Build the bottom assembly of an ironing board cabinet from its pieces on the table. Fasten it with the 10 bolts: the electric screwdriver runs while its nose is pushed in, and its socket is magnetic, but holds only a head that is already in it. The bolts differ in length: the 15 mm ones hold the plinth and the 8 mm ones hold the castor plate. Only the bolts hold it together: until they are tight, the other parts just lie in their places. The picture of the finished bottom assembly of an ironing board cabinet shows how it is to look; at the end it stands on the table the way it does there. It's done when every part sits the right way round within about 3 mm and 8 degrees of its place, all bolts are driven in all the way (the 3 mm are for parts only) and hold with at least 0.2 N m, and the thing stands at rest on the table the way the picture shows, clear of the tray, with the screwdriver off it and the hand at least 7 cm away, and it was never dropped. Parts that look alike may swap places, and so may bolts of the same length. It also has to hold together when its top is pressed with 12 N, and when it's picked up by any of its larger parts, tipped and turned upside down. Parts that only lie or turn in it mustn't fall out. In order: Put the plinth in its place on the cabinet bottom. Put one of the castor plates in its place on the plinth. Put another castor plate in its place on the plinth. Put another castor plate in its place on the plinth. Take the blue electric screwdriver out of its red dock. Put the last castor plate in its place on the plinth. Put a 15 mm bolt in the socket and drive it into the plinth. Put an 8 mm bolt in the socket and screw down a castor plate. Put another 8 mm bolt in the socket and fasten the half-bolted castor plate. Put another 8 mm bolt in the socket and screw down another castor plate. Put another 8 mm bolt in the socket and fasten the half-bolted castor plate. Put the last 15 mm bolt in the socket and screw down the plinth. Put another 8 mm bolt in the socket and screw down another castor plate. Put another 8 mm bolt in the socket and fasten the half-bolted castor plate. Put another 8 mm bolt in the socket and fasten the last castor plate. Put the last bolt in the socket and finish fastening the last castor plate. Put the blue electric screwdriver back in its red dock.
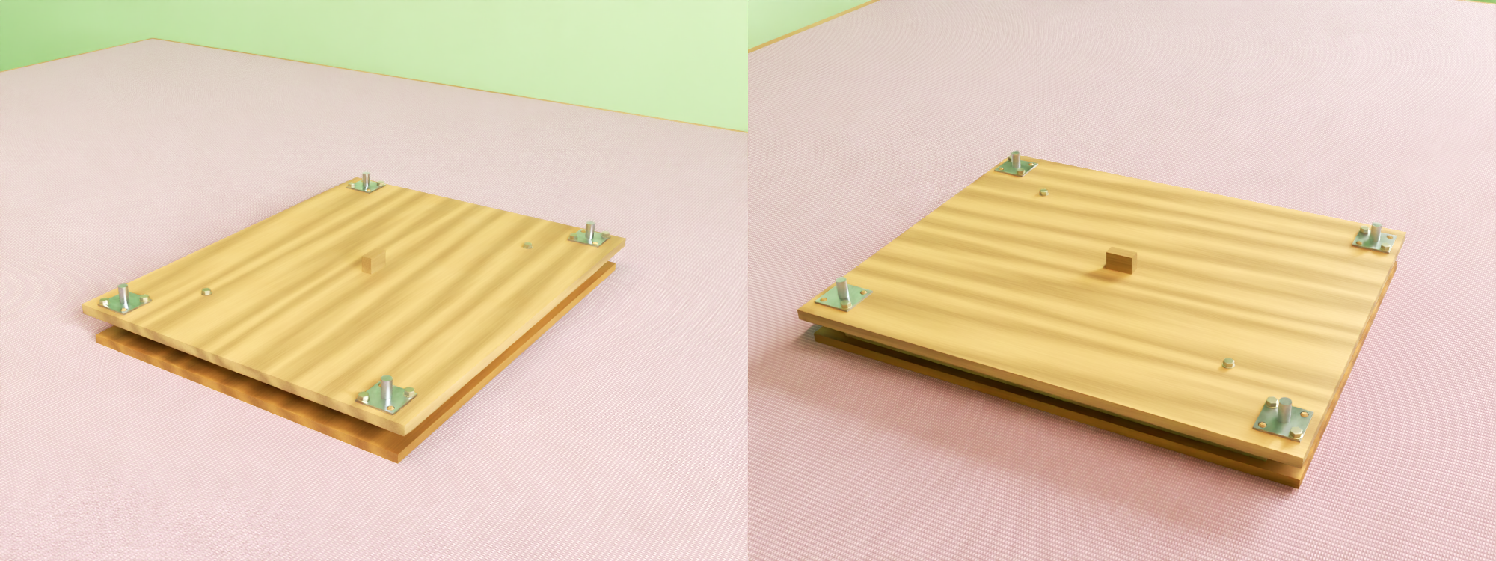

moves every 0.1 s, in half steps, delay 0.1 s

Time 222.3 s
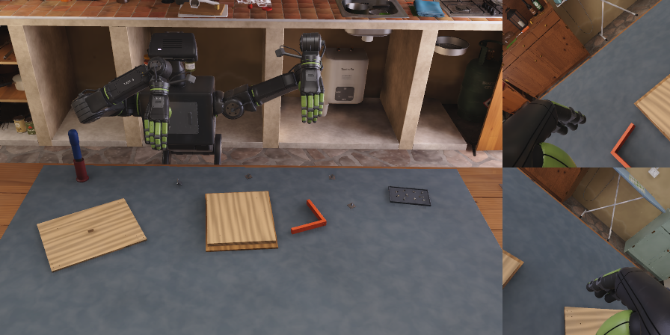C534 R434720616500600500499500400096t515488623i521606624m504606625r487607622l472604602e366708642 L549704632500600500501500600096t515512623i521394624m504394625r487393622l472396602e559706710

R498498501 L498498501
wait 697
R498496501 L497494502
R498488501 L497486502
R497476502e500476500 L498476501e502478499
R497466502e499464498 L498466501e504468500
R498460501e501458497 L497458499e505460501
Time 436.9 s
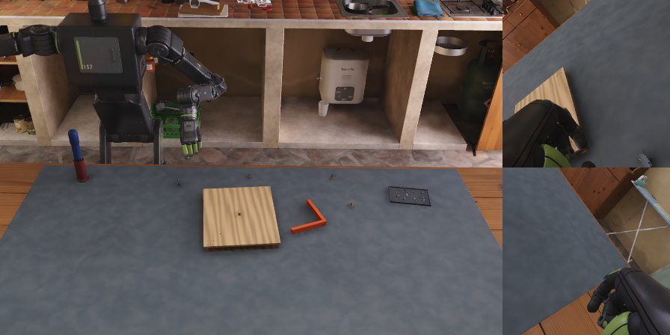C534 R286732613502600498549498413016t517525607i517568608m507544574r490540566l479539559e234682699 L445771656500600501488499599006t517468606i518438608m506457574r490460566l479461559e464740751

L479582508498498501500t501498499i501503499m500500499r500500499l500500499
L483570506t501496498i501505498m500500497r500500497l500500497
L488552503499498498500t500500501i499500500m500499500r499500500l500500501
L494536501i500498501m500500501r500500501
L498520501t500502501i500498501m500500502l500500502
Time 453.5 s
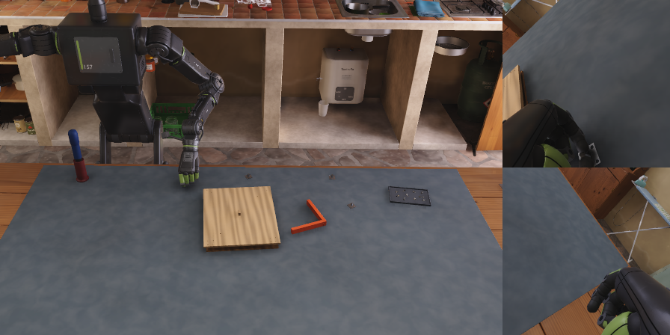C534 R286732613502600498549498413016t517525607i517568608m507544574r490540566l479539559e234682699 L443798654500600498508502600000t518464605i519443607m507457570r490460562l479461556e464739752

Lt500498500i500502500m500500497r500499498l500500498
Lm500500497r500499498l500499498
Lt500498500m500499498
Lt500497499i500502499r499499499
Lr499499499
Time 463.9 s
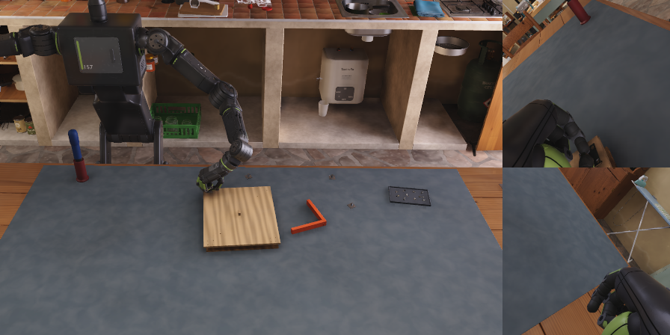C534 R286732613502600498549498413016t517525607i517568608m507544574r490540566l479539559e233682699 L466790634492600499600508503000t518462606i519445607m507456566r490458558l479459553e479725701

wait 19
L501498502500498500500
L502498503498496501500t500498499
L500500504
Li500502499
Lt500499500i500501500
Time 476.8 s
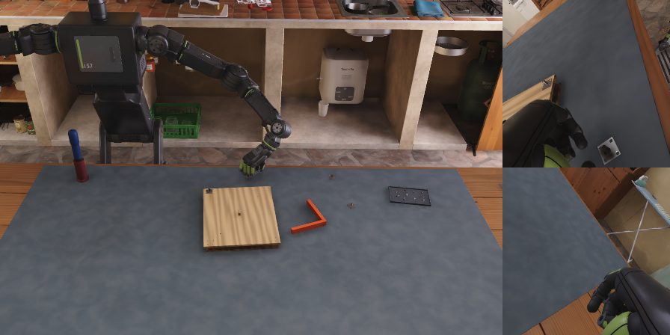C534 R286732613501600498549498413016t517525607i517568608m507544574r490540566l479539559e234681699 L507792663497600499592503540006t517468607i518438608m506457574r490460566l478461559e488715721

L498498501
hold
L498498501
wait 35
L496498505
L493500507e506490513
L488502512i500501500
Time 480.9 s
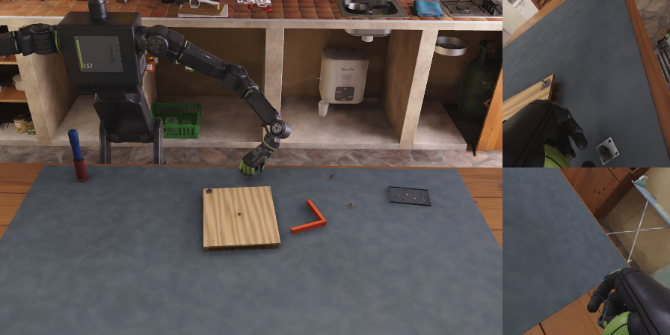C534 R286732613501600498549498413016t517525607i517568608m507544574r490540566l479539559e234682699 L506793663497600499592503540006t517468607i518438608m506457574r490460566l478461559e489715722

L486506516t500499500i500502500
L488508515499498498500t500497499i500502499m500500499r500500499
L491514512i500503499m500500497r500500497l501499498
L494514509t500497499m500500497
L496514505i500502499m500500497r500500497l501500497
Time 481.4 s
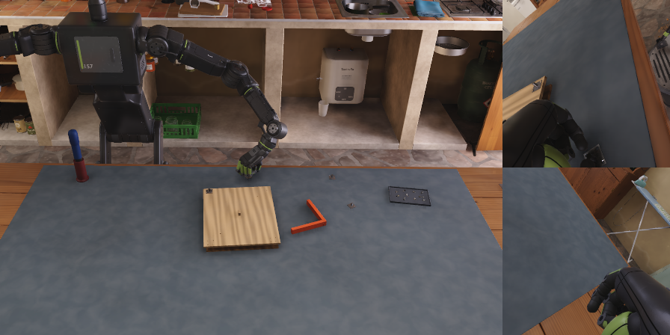C534 R286732613501600498549498413016t517525607i517568608m507544574r490540566l479539559e234682699 L503796667498600499591502541001t517465606i518441607m506457572r490460564l479460557e489715726

L498510501t500501501i500499501m500500502r500500502l500500502
L500506500m500500502r500500502l500500502
Lm500500502l500500502
Lt500501500m500500502r500500502l500501501
Lr500500501
L499498503t500501500
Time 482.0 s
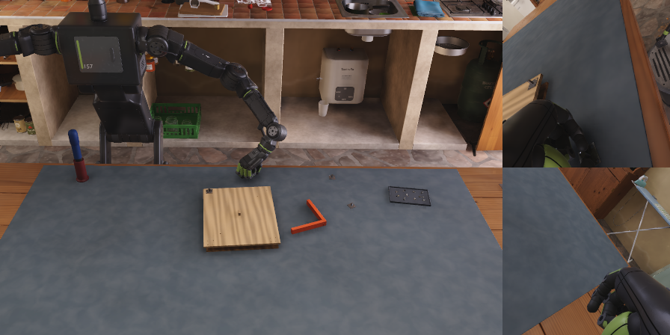C534 R286732613501600498549498413016t517525607i517568608m507544574r490540566l479539559e234682699 L503798667498600499591502541003t517466606i518440608m506457574r490460566l479461560e488716725

hold
hold
Li499499500
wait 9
Li499500500
hold
hold
hold
Lt500499500i500501500
Lt500498499i500502499m500500499r500500499
L498496501t501497499i501503499m500500497r500500497l500500498
Lm500500497l501500497
Lt500498499i500502499m500500497r500500497
Lt500498499m500500497r500500497l501500497
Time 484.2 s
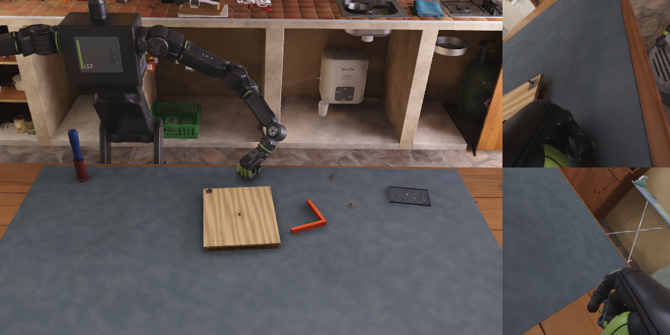C534 R286732613501600498549498413016t517525607i517568608m507544574r490540566l479539559e234682699 L503798666498600499591502541000t518464605i519442607m507457571r490460563l479461557e488716725

Li500501500m500500497r500500497
Li500501500m500500497r500499498l500499498
Lt500499500i500502500m500500497r500499498
Lm500499498l500499499
Lt500498500m500499498r500499499l500499499
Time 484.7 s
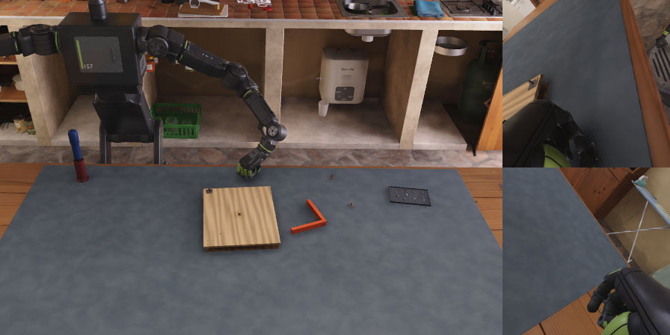C534 R286732613501600498549498413016t517525607i517568608m507544574r490540566l479539559e234682699 L503798666498600499591502541000t518463605i519444607m507456566r490459559l479460554e488716725

Lr500499499
Li500502499r500499499l500499499
Lt500498499
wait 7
L497498502
hold
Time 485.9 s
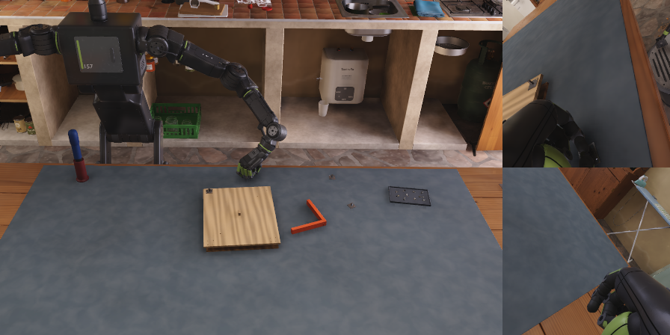C534 R286732613501600498549498413016t517525607i517568608m507544574r490540566l479539559e234682699 L503798666498600499591502541000t518462605i519444607m507456565r490458558l479459553e488716725

hold
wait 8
L498496501
L499492503
L499484503
L498474501
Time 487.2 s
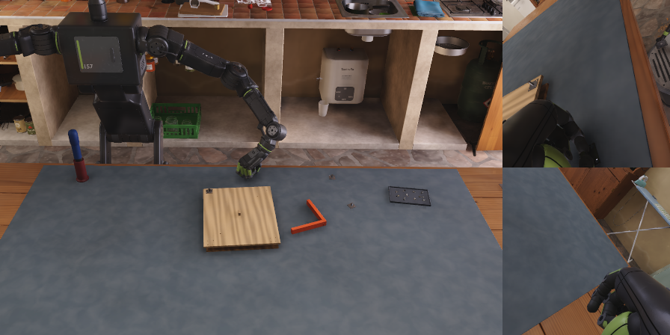C534 R286732613501600498549498413016t517525607i517568608m507544574r490540566l479539559e234682699 L503796667498600499591502541000t518462605i519444607m507456565r490458558l479459553e489715726

L498464501
L499456503
L499458503
L498470501
L498482501
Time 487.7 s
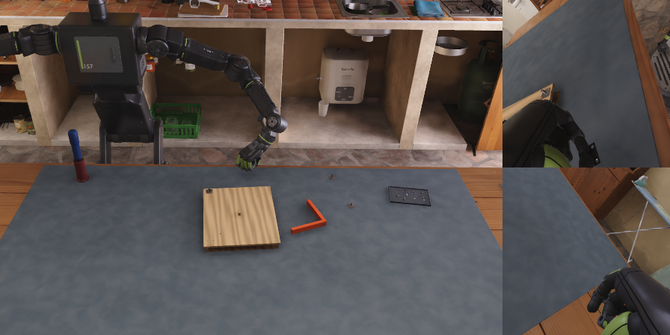C534 R286732613501600498549498413016t517525607i517568608m507544574r490540566l479539559e234682699 L503788667498600499591502541000t518462605i519444607m507456565r490458558l479459553e492709729

L498490501501500502500
hold
hold
hold
hold
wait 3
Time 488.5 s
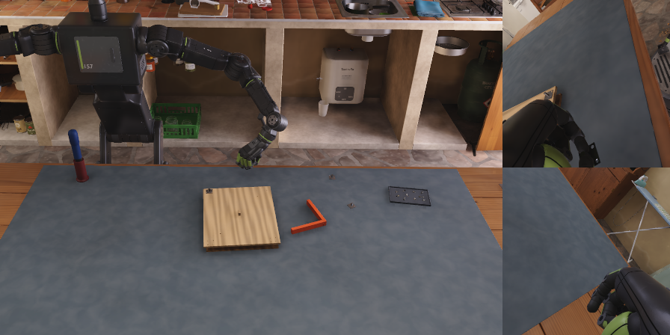C534 R286732613501600498549498413016t517525607i517568608m507544574r490540566l479539559e234682699 L503786666497600500591503541000t518462605i519444607m507456565r490458558l479459553e492708729

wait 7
Li500502500
hold
Lt501498499
hold
hold
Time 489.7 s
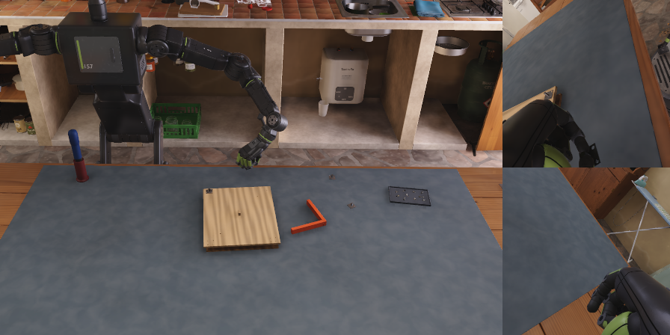C534 R286732613501600498549498413016t517525607i517568608m507544574r490540566l479539559e234682699 L503786666497600500591502541000t518462605i519444607m507456565r490458558l479459553e492708729

hold
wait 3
B500501500
B502506500
B506515500
Lt500498500 B510524500
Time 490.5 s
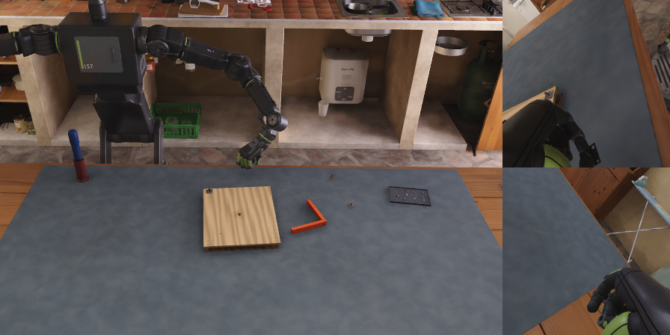C534 R287732612502600498549497413016t517525607i517568608m507544574r490540566l479539559e236682698 L504786666498600500591502541000t518462605i519444607m507456565r490458558l479459553e495708728

B513532500
Li501503498 B515540500
Lt500497499 B517546500
B520551500
B521555500
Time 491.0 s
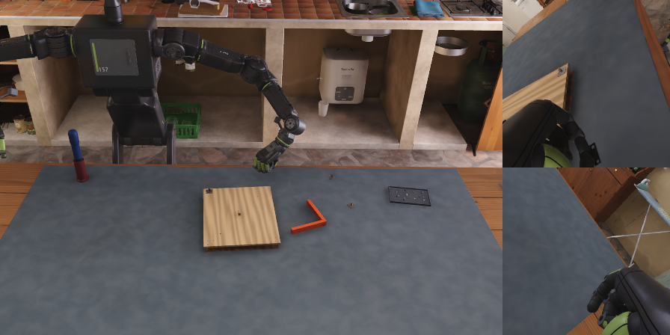C534 R305732605502600498549498413016t517525607i517568608m507544574r490540566l479539559e253682691 L522786659498600500591502541000t518462606i519444607m507456565r490458558l479459553e511708721

Li500503499 B522559500
B523561500
B524561500
B524561500
B523559500
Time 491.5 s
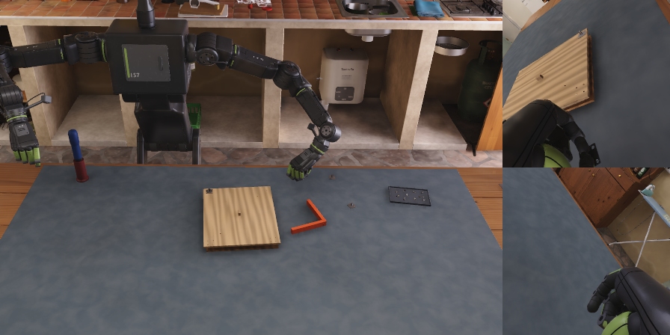C534 R340732591501600498549498413016t517525607i517568608m507544574r490540566l479539559e291682676 L557787645497600500591503541000t518462606i519444607m507456565r490458558l479459553e549708706

B521555500
B519550500
B517544500
B514538500
B512530500
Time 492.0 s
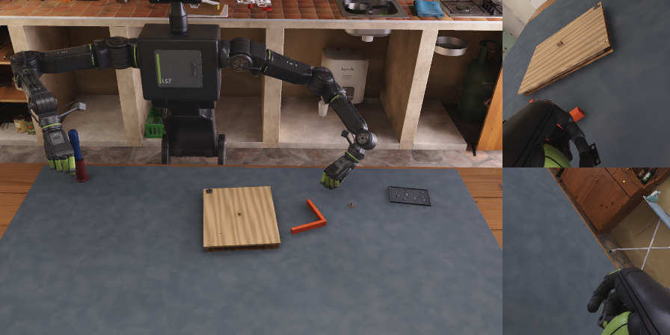C534 R366731581501600498549498413016t517525607i517568608m507544574r490540566l479539559e313682668 L583787635497600500591503541000t518462606i519444607m507456565r490458558l479459553e571707698

B509522500
B505513500
L495494503499500498500
hold
hold
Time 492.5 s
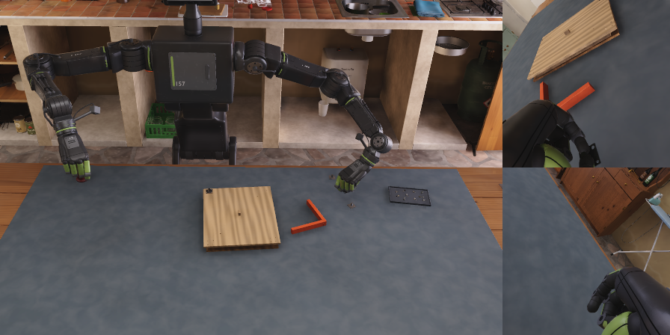C534 R376732577501600498549498413016t517525607i517568608m507544574r490540566l479539559e323682664 L593787631498600500591502540000t518462606i519444607m507456565r490458558l479459553e582707694

hold
hold
hold
hold
hold
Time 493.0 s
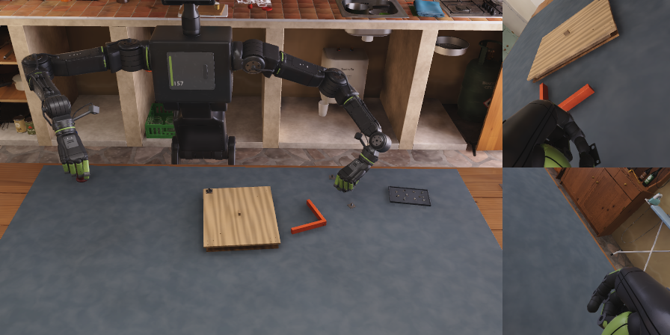C534 R376732577501600498549498413016t517525607i517568608m507544574r490540566l479539559e323682663 L593787631498600499591502541000t518462606i519444607m507456565r490458558l479459553e582707694

hold
hold
hold
hold
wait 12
L492496498
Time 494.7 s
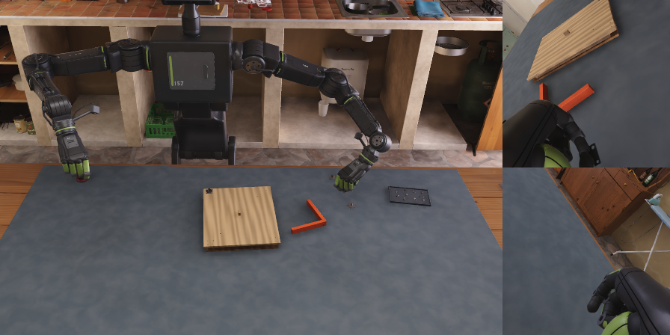C534 R376732577501600498549498413016t517525607i517568608m507544574r490540566l479539559e323682663 L593786631498600499591502541000t518462606i519444607m507456565r490458558l479459553e582707694

L484492493
L473488486500502500500
L460484477500504500500
L442484467500504500500
L429486457498506501500
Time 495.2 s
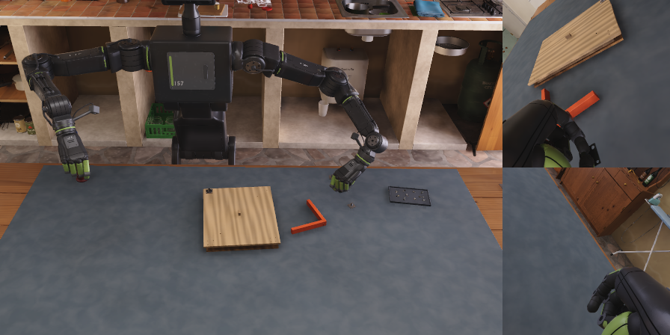C534 R376732577501600498549498413016t517525607i517568608m507544574r490540566l479539559e323682663 L587785628498600500592502539000t518462606i519444607m507456565r490458558l479459553e582706694

L419488451498506501500
L413492450500506500500
L410496449501506502500
L412496448498506501500
L410494449498506501500
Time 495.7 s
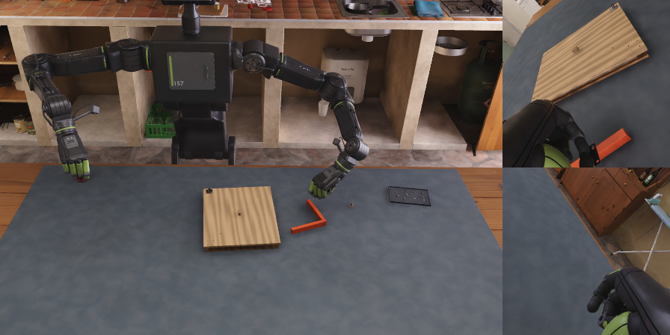C534 R376732577501600498549498413016t517525607i517568608m507544574r490540566l479539559e323682663 L563783613497600500594503533000t518462606i519444607m507456565r490458558l479459553e579713687

L411496451498506501500
L413498450498506501500
L413498450498506501500
L415496449498506501500t501497499
L415496449499506503500
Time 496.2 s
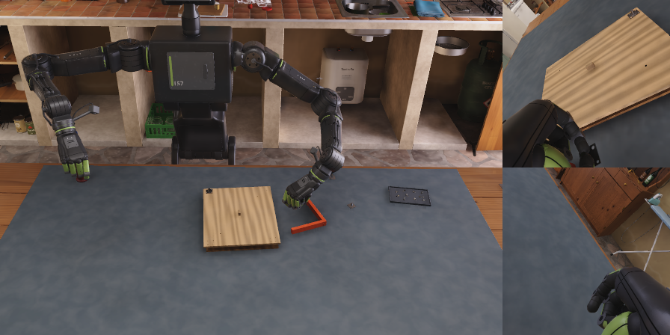C534 R376732577501600498549498413016t517525607i517568608m507544574r490540566l479539559e323682663 L539783599497600500596503528000t518462606i519444607m507456565r490458558l479459553e572724674

L415498449499506503500
L412498448500506500500
L413498450500506500500
L412498448498506501500
L415498449498506501500
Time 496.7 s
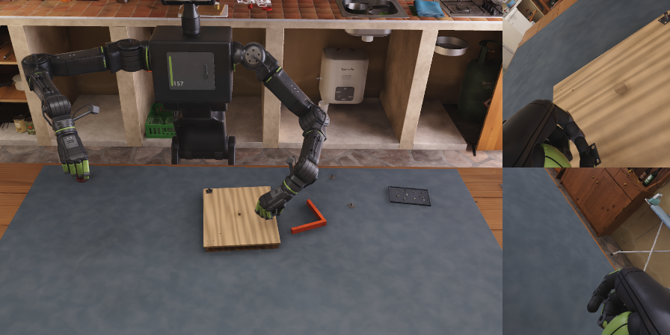C534 R376732577501600498549498413016t517525607i517568608m507544574r490540566l479539559e323682663 L515783585496600501597504522000t518461606i519444607m507456565r490458558l479459553e558731657

L415496449498506501500
L413496450498506501500
L414498452498506501500
L416502451498506501500
L419504451498506501500
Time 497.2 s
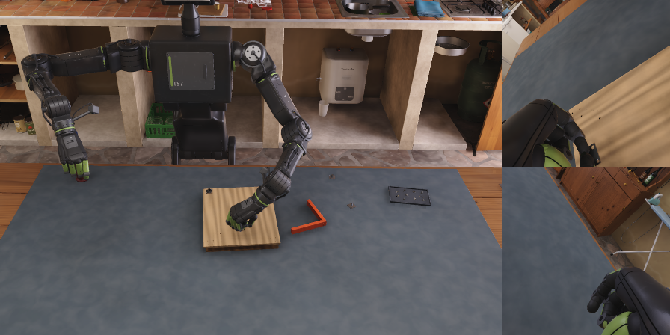C534 R375732577502600498549498413016t517525607i517568608m507544574r490540566l479539559e323682664 L492783571495600501599505516000t518461606i519444607m507456565r490458558l479459553e540733640

L426508456500506500500
L439512465500506500500
L456514473
L471514483497502499500
L486510492
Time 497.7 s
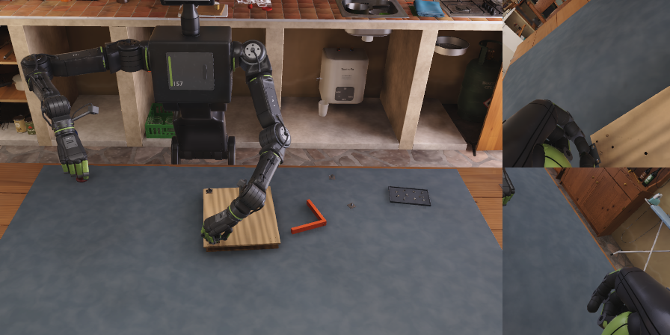C534 R375732577502600498549498413016t517525607i517568608m507544574r490540566l479539559e323682664 L475786560495600501599505512000t518461606i519444607m507456565r490458558l479459553e523729629

L496504498
L501502502
hold
L501498502
hold
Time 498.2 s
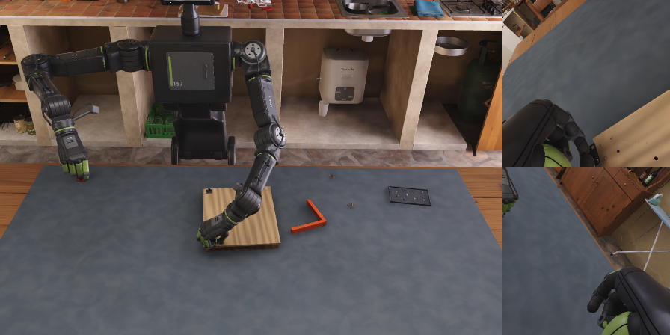C534 R375732577502600498549498413016t517525607i517568608m507544574r490540566l479539559e323682664 L473788559495600501599505511000t518461606i519444607m507456565r490458558l479459553e522729629

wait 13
Lt500497499
hold
hold
hold
hold
hold
hold
hold
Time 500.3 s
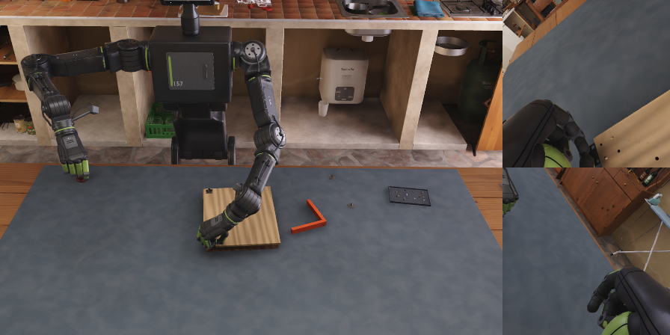C534 R375732577502600498549498413016t517525607i517568608m507544574r490540566l479539559e323682664 L473788559495600500599505511000t518461606i519444607m507456565r490458558l479459553e522729629

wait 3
L502498503
L500500507
L498500513499502503500
L496502521499504505500
L497502525499504505500
L496506524499504503500
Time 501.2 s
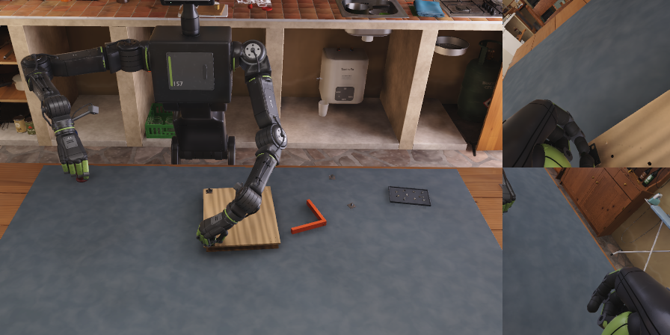C534 R375732577502600498549498413016t517525607i517568608m507544574r490540566l479539559e323682664 L472789563493600500599507509000t518461606i519444607m507456565r490458558l479459553e524732632

L496504516499504503500
L499504510
hold
hold
L501498502
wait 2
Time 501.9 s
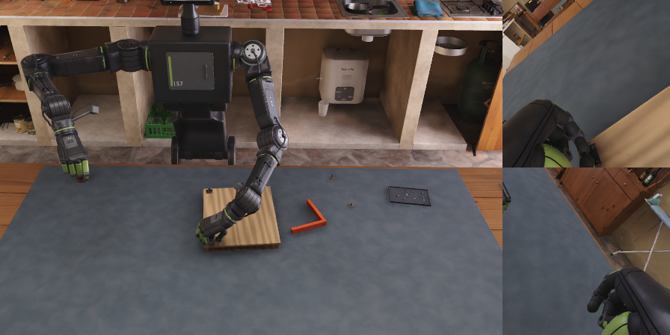C534 R375732577502600498549498413016t517525607i517568608m507544574r490540566l479539559e323682664 L471790565491600500599509507000t518461606i519444607m507456565r490458558l479459553e524733633

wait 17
L502500503500498500500e505496497
L502500503499496498500
L503500501
Lt500498499i500502499
Lt500499500i500501500
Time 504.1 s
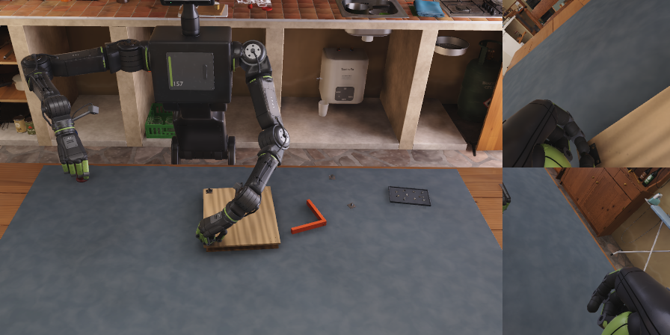C534 R375732577502600498549498413016t517525607i517568608m507544574r490540566l479539559e323682664 L472791565492600500599508509000t518461606i519444607m507456565r490458558l479459553e525733633

L501498502t500502500i500498500
Lt500503500i500497500
hold
hold
L501496502t500502500i500499500m500501504r500501502l500501502
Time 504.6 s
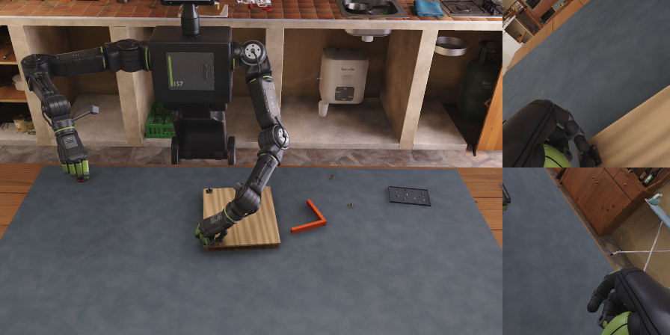C534 R375732577502600498549498413016t517525607i517568608m507544574r490540566l479539559e323682664 L472791565492600500599508509001t518464606i519441608m507456565r490458558l479459553e525733633

L501490502m500500506r500502503
L503482501t500503500i499497500m500500506r500503504l501503503
L506476494m500500505l501502503
L507474489t500502500m500500502r500500502
L508480486m499500502r500500502l500500502
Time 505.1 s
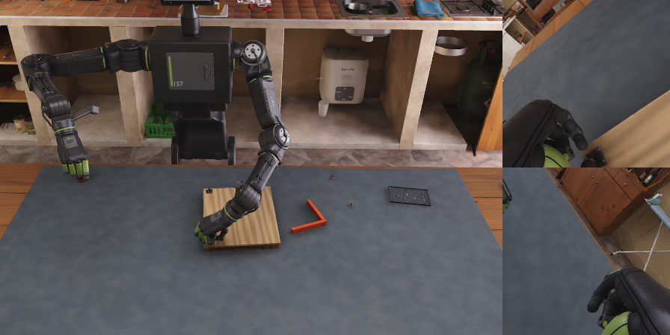C534 R375732577502600498549498413016t517525607i517568608m507544574r490540566l479539559e323682664 L472787563492600499599508509005t518467606i518438608m507456573r490461563l479462557e526731632

L505488490
Lm500500501r500499502
L503496501r500499501l500499501
Lr500499501
Lr500499501l500499501
Ll500500501
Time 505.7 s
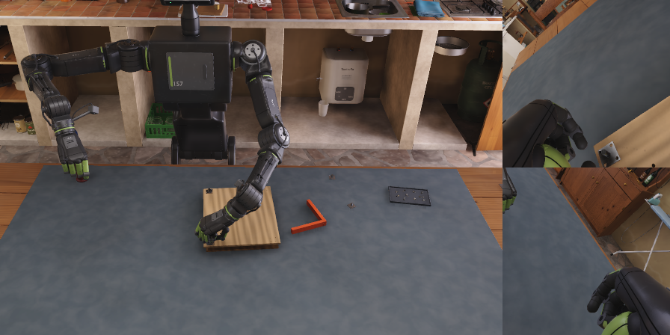C534 R375732577502600498549498413016t517525607i517568608m507544574r490540566l479539559e323682664 L473785561492600500599508509006t518468606i518438608m506457574r490460566l479461560e525730630

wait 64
L502494503
L508490505500498500500
L518486510500492500500
L531482516500486500500
L548480525500480500500
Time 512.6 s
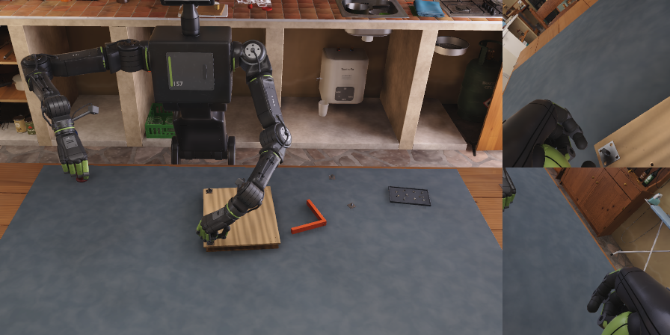C534 R375732577502600498549498413016t517525607i517568608m507544574r490540566l479539559e323682664 L475783563493600499599507513006t518468606i518438608m506457574r490460566l479461560e530731634

L562482532500474500500
L578488539502468499500
L587492543502464499500
L589494546500462500500
L589496546500462500500
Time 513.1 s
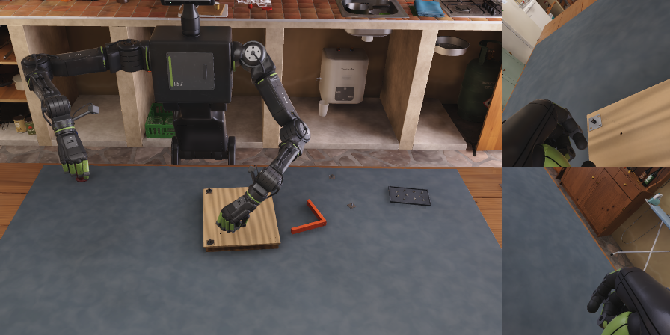C534 R375732577502600498549498413016t517525607i517568608m507544574r490540566l479539559e323682664 L492780570494600498593506537006t518468606i518438608m506457574r490460566l479461560e547734647

L590498544502462499500
L590498544502460499500
L589500546500460500500
L588500547500462500500
L588500547502462499500
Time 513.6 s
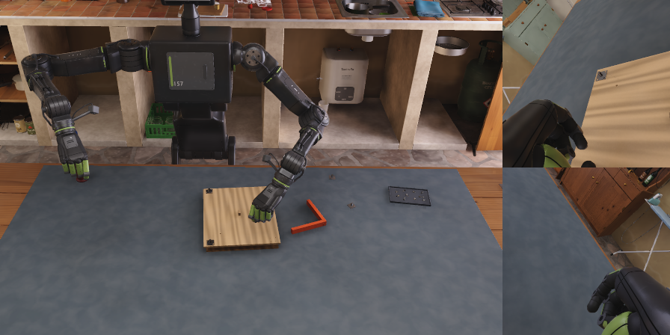C534 R375732577502600498549498413016t517525607i517568608m507544574r490540566l479539559e323682663 L516780582495600496573506568006t518468606i518438608m506457574r490460566l479461560e565731669

L589498546502462499500
L589500546502462499500
L588500545502462499500
L586500546502462499500
L588500547502462499500
